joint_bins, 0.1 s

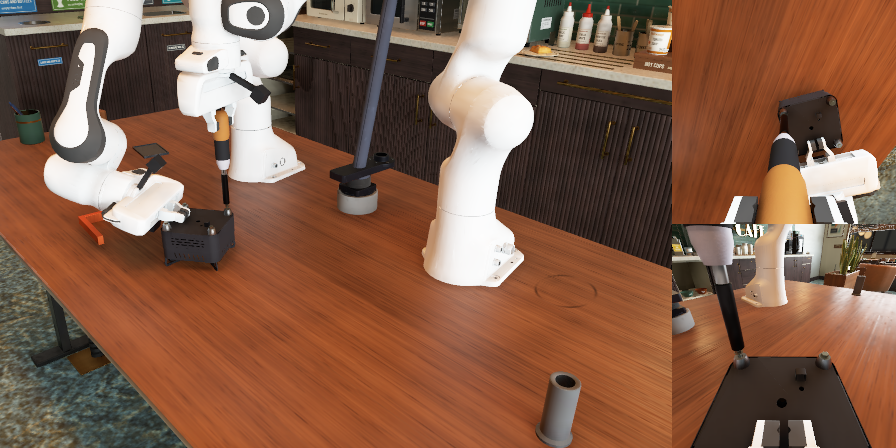R joints 2 38 15 119 59 78 26, 451 -55 854, -59 77 -25, 79 61 0, 5. L joints 25 -8 26 135 5 51 -19, 363 -21 1039, 1 -1 -100, 92 39 0, 34. Camera 975 980 1368, -61 -66 -43, -74 67 1

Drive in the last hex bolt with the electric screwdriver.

128 128 128 128 128 128 128 25 128 128 128 128 128 128 128 88
